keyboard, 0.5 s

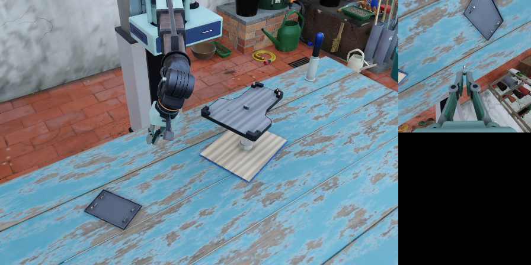R -142 712 809, -39 92 7, -90 -36 -24, 6. Base. Camera 878, 0 65 76, 100 0 0

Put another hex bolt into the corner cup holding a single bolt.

> d54 r49 w38 i4 q18 j11 x6
